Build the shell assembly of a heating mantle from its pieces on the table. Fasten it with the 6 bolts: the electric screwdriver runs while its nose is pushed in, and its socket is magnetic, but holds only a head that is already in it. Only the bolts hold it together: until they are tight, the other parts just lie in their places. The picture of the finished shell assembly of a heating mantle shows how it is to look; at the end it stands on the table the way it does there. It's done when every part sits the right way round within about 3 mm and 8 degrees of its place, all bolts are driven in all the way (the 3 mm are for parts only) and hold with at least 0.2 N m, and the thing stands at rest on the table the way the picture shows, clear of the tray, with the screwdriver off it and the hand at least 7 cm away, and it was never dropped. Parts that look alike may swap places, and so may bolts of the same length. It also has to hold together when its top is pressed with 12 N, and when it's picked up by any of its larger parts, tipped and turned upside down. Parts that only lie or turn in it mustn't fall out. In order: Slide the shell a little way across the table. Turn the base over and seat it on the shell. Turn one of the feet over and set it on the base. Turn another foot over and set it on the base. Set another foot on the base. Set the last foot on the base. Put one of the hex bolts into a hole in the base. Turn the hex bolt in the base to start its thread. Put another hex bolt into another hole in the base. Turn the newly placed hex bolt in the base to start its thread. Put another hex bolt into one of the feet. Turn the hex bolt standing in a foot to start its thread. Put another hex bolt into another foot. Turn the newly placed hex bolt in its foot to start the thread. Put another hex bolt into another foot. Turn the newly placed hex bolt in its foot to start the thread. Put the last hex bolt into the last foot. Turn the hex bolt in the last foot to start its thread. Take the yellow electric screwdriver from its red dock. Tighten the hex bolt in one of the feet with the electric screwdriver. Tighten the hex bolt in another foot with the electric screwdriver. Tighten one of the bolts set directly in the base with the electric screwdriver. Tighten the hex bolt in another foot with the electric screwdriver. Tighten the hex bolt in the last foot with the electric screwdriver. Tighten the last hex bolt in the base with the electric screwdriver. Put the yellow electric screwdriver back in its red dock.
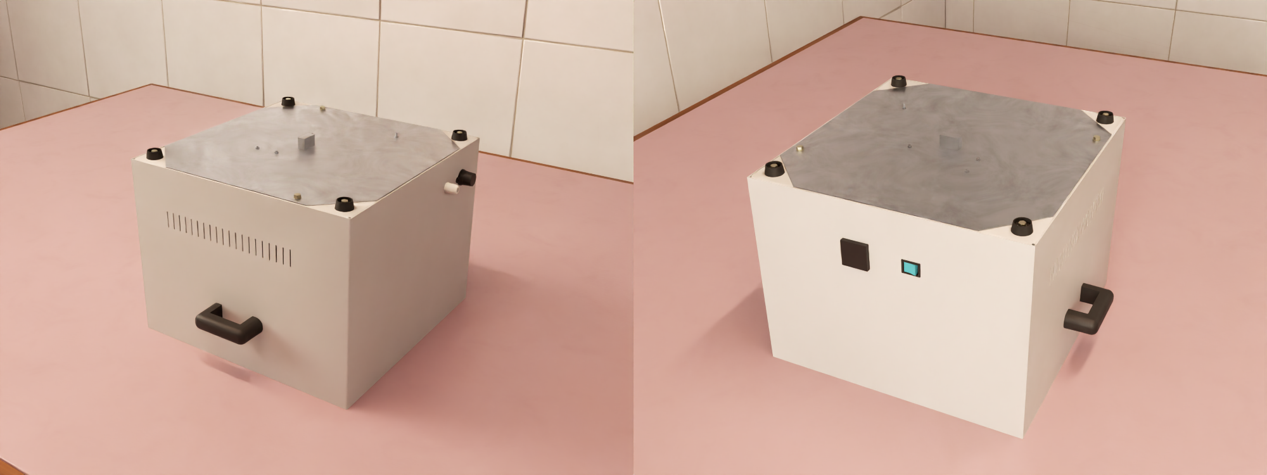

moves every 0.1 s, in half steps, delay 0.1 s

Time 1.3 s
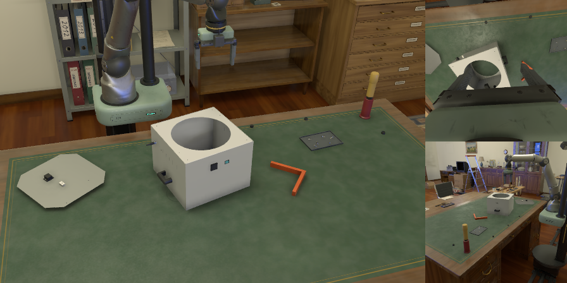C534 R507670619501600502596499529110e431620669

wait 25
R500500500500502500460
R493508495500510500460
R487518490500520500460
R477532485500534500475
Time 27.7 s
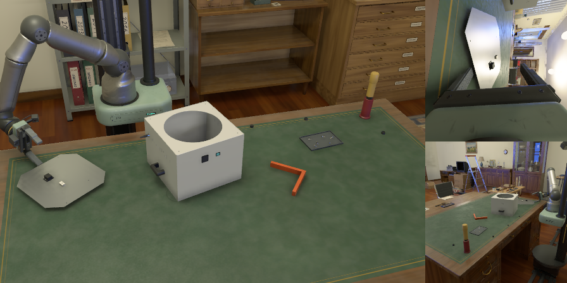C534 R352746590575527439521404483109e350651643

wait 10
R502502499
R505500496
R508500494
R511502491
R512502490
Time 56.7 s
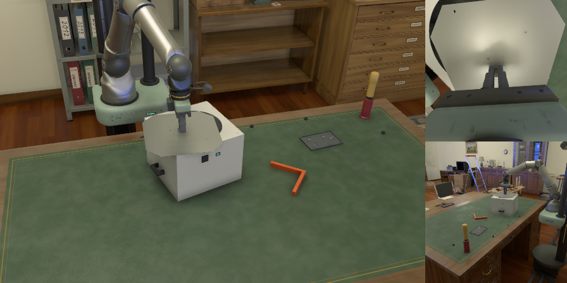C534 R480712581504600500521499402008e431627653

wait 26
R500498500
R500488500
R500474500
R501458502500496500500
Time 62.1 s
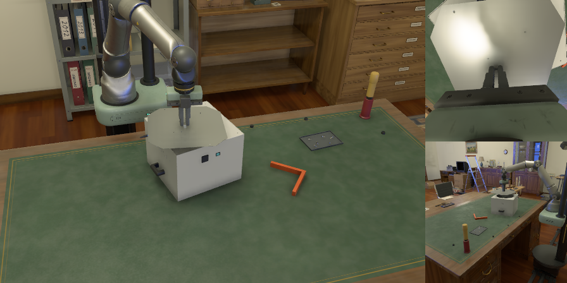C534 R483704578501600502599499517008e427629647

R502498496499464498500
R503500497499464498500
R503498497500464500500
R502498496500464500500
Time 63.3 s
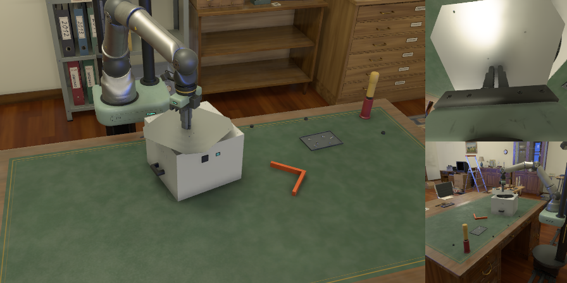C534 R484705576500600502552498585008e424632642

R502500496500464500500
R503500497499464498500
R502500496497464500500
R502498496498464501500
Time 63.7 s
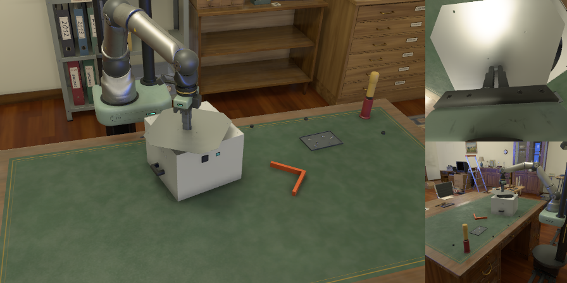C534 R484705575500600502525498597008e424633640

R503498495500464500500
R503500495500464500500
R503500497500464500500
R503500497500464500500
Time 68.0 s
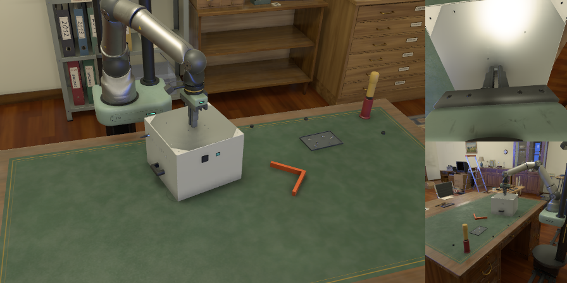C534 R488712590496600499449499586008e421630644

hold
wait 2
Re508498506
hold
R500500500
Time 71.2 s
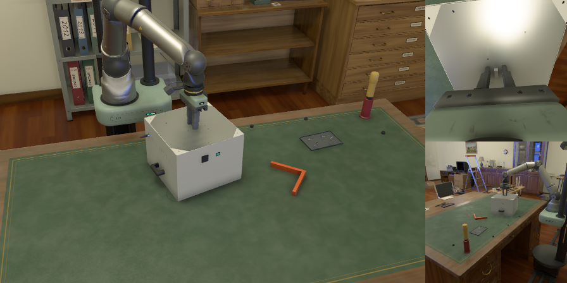C534 R488713590496600499449499586026e422629645

R500466500
R498472501
R499486498
hold
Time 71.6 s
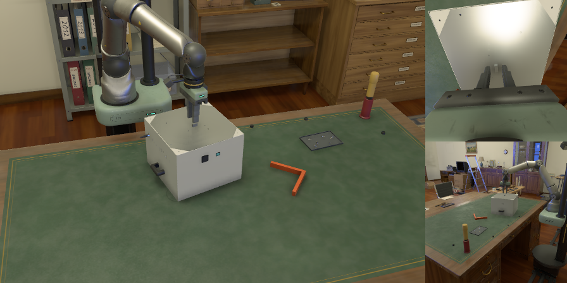C534 R488706590497600499449499586026e421628647

R500502500
hold
hold
hold
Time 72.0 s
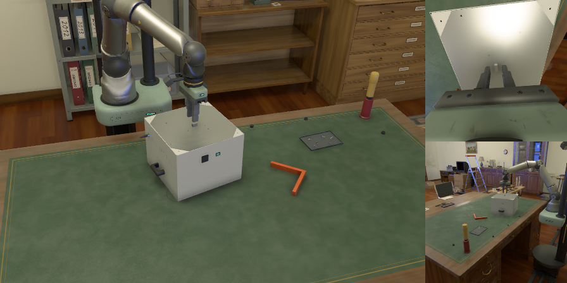C534 R488705590497600499449499586026e421628647

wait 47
R500500500500500500505
R496496508500504500500
R494490524500512503497
R487484547498524504500
R485480570498536504500
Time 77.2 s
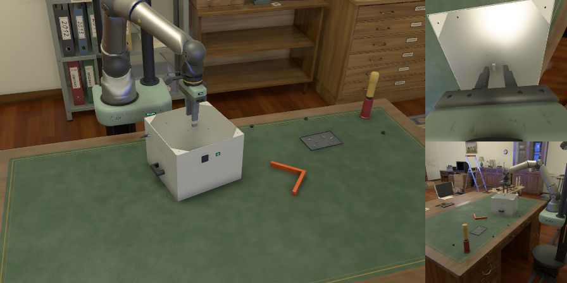C534 R487704594495600499455499589028e421625652

R481478586500544503500
R478484596500548503500
R478496599500550503500
R479506600501552502500
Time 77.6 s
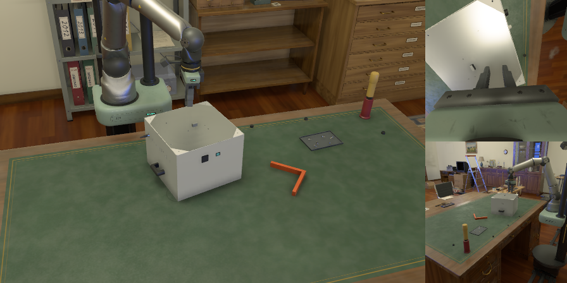C534 R483701610493600500483499599028e418618665

R481522596503554500500
R484536594500554497500
R489554584499554496500
R492568575499552493500
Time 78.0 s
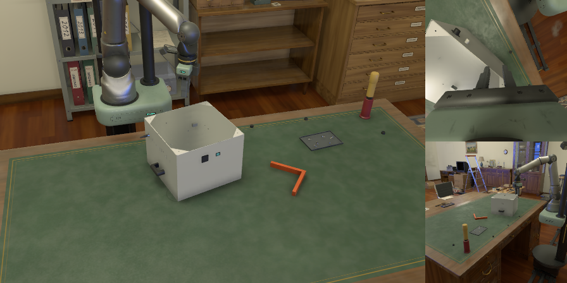C534 R480705632494600502524499597028e415614681

R499580561499550493500
R504586549498548494500
R511594532496546495500
R515598518496544495500
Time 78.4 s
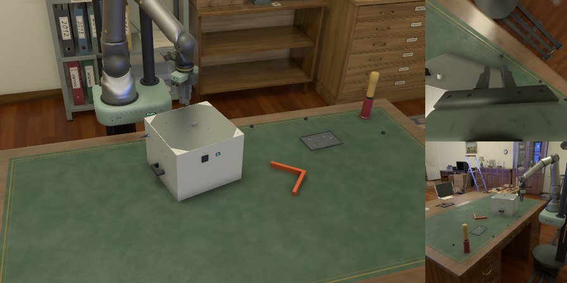C534 R479722646499600502559499581028e416613684

R519596505500540497500
R520588496502536499500
R519570492501528502500
R515546493501518502500
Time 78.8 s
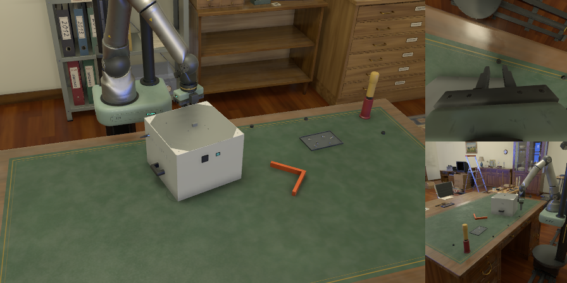C534 R483744647501600501581499558028e426618670

R509524492500510500500
hold
hold
R500500500
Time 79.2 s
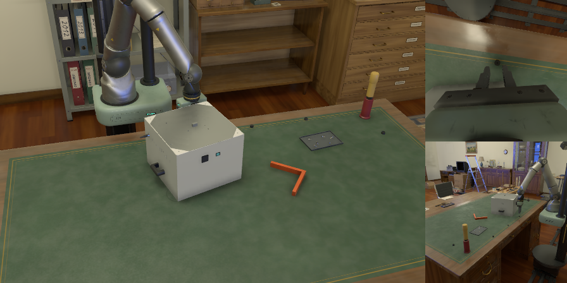C534 R485750646500600501586499551028e431622664

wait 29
R500502500
R500512503
R499526506
R499536506
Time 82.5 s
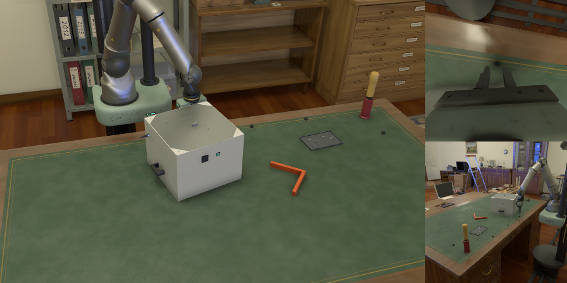C534 R486752646500600501586499551028e432622664

R499540506
R500534503
R498524501
R500512500
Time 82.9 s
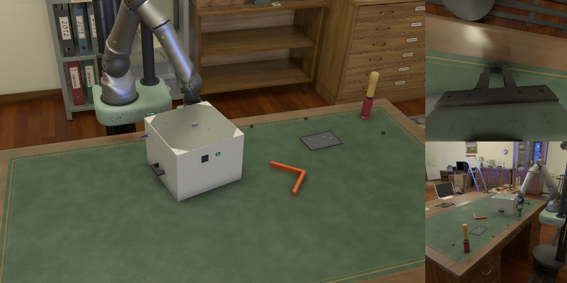C534 R485760647500600501586499551028e437625660

R500504500500500500472
hold
hold
hold
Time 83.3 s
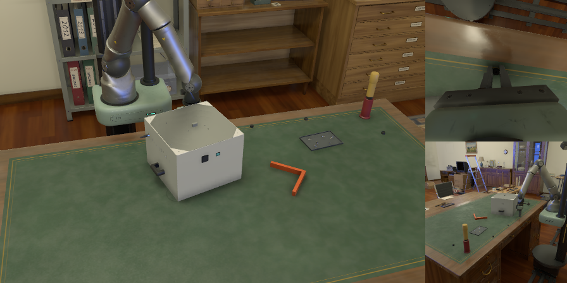C534 R485761647500600501586499551015e439626660

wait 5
Re509496514
hold
hold
R500500500
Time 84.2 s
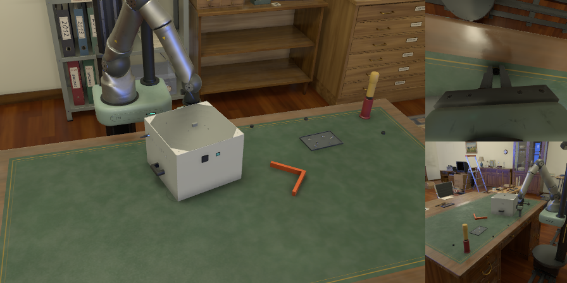C534 R485761647500600501586499551015e440626661

hold
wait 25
R500494500
R500484500
R497466500
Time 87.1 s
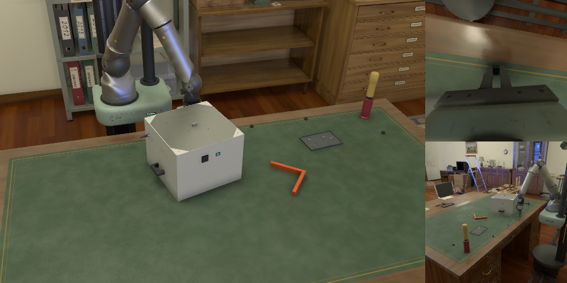C534 R485760647500600501586499551015e439625662

R492444499503504500500
R486424499503508500500
R479408497504514502500
R471402493505522503500
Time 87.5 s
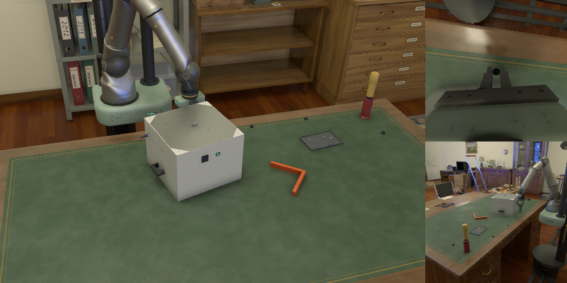C534 R483746647500600503588499547015e431620668

R463406484509528505500
R460410476515534506500
R458414468521540506500
R457418461525542505500
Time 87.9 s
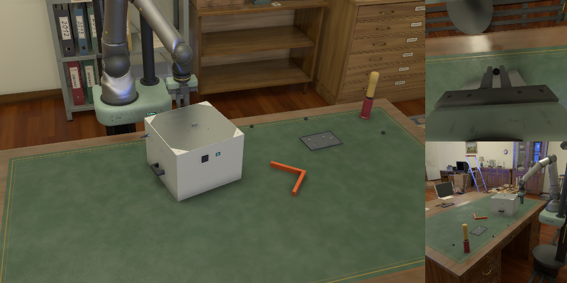C534 R475725643499599511597498525015e418614680

R459426451532546504500
R463434443535546502500
R468444436538546499500
R473452434543546495500
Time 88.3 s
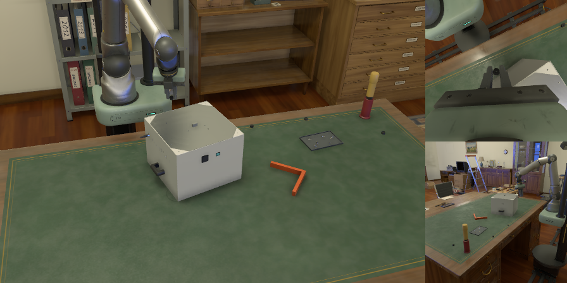C534 R467709632505594534600498491015e415614679

R480462429544546490500
R484470425543544485500
R489478424543544483500
R493488423543542480500
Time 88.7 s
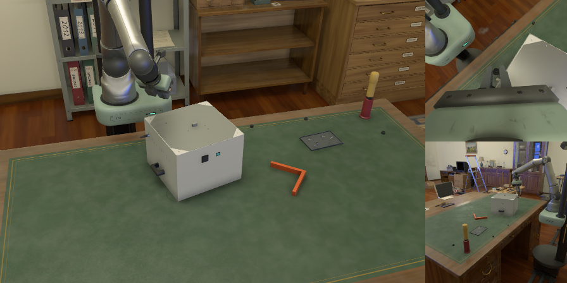C534 R462700616529577557591498458015e414619663

R496496423542542475500
R500504422538542471500
R507510424537540466500
R510516427534538466500
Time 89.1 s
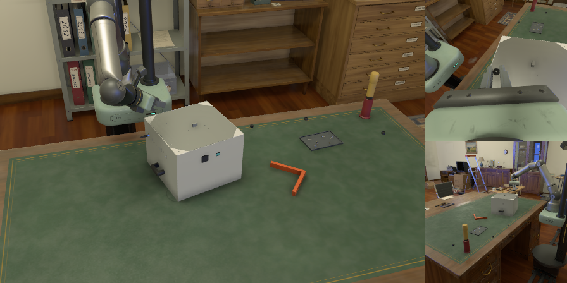C534 R462699599560549562573498431015e409628644

R511522431532536466500
R511522441526530468500
R511518457516522476500
R509512477508514485500
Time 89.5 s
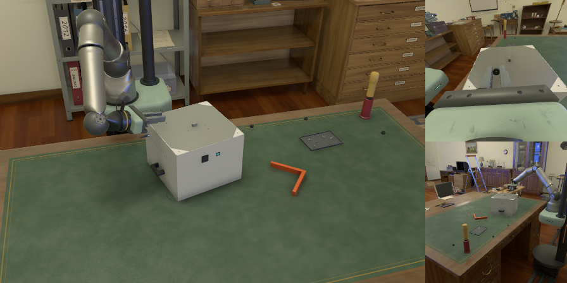C534 R464703585583519553554499416015e403640629

R505506491
hold
hold
hold
hold
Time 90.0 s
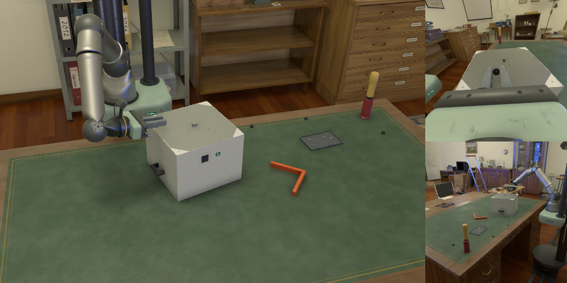C534 R465704583586514549550499414015e402643627

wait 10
R507504505
R515512511
R521518516
R524522516
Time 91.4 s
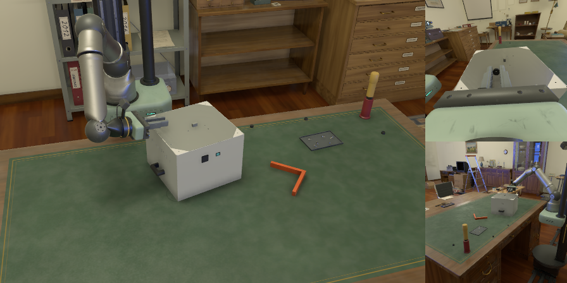C534 R467706584586514549550499413015e402643627

R517522512
R508520506
R501512502
hold
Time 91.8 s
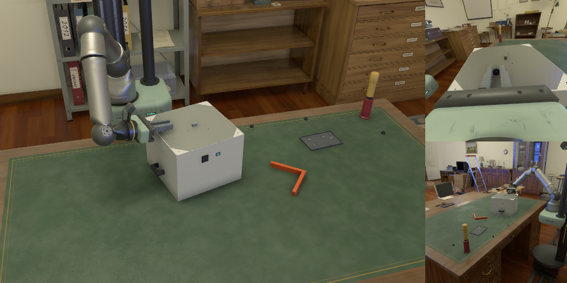C534 R470711587586514550550499414015e404644626

hold
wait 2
R500500500500502500514
R500500500500502500513
hold
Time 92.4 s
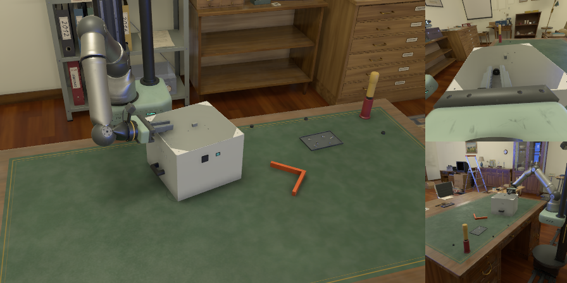C534 R470711587586514549549499413029e404644626

R500490500500500503500
R500476500498500504500
R500474500492500515500
R499484498482500531500
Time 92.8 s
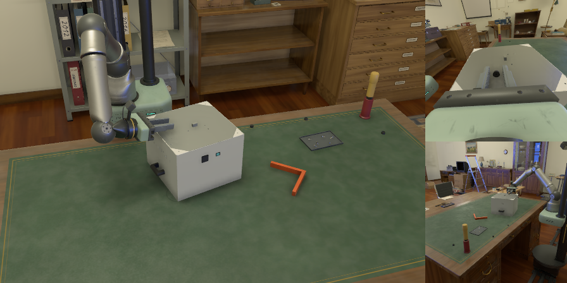C534 R470708587586516549549499413028e404642627

R499488498473498543500
R499492498471498550500
R499492498470500551500
R497492500468500552500
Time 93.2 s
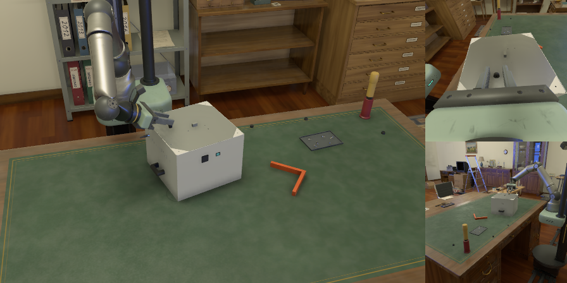C534 R470705586576549544551499414028e409632638

R496494498468500552500
R499494498470500551500
R499496498470500551500
R497496497468500552500
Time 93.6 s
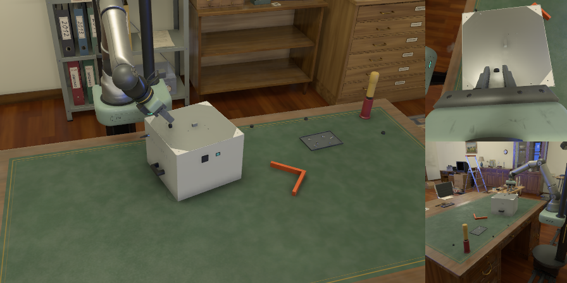C534 R469704586549582528551499414028e417624651

R499494498470500551500
R497494500473500546500
R499496498478500536500
R500498500485500526500
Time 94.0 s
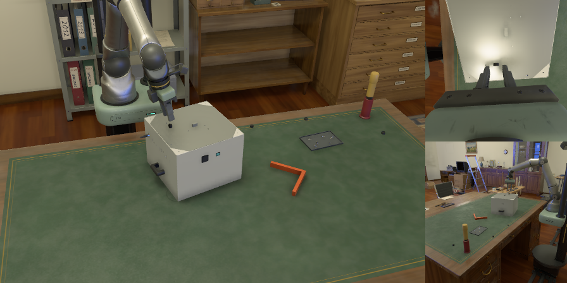C534 R469703586514599507551499414028e423621661

R500498500492500515500
hold
hold
hold
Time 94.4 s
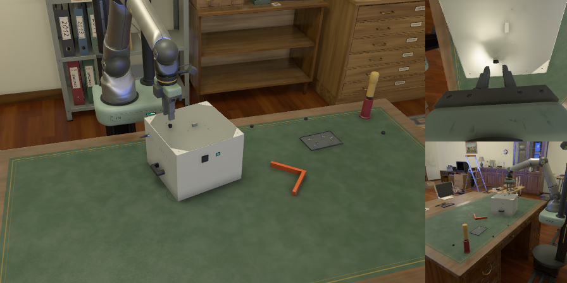C534 R469702586502600500551499414028e426621663

hold
hold
hold
hold
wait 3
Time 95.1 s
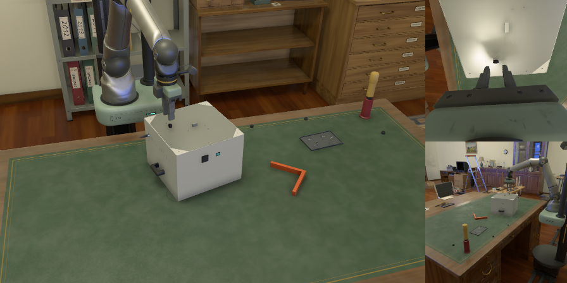C534 R469702586502600500551499414028e426621663

hold
hold
hold
hold
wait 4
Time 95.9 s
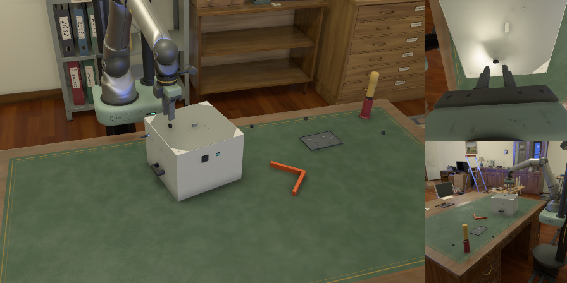C534 R469702586502600500551499414028e426621663

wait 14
R500502500498500501500
R504510502497502505500
R507520505495502509500
R512534508493502514500
R512544508490504516500
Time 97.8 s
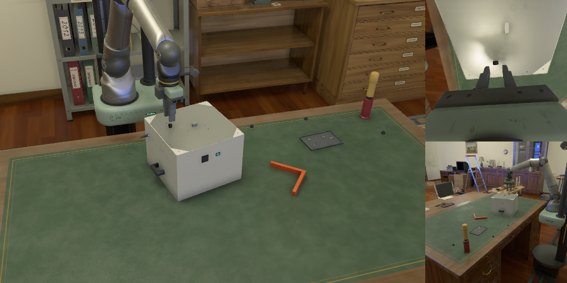C534 R469704586498600498551499414028e427621663

R509540505492504512500
R503530503
R500514500
R500504500500500500472
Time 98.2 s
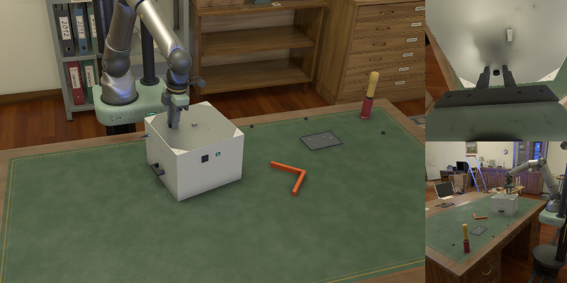C534 R471713588489599493549499413028e432622662

hold
hold
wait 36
R500498500
R498488501
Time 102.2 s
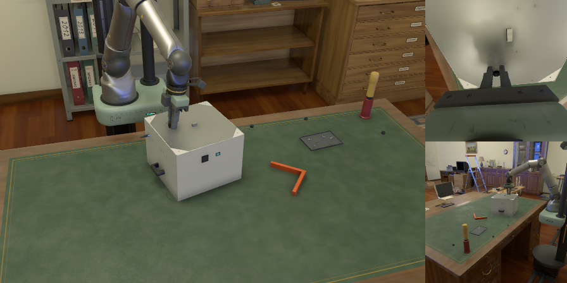C534 R471713588489599493549499413015e432622662

R497474503503500495500
R487468506512500480500
R476472509520500465500
R467478514526502453500
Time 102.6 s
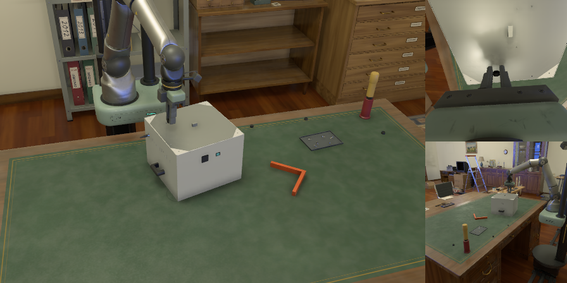C534 R468707589504600501548499413015e425620664

R466484518529502447500
R466488518531502446500
R468492518531500443500
R467494517531500443500
